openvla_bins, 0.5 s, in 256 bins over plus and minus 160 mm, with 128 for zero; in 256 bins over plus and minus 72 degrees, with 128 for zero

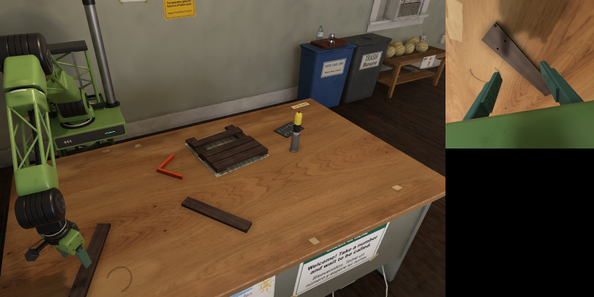R -440 331 939, 6 75 66, -91 -23 35, 76. Base. Camera 876, -1 -83 -56

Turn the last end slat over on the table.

137 161 76 132 94 104 194 128 128 128
